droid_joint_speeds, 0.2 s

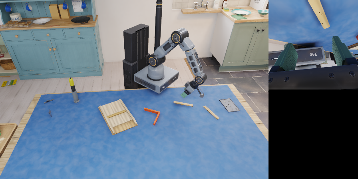R joints 1 31 116 -9 63 -7, 373 -33 106, -49 -13 -86, 21 -98 3, 76. Torso joints 475. Base. Camera 910 -1187 1085, -54 58 -61, 74 67 -3

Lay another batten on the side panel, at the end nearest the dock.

[0.02, 0.05, -0.01, -0.31, -0.02, -0.38, 0.19, 0.000, 0.000, 0.000, 0.00]
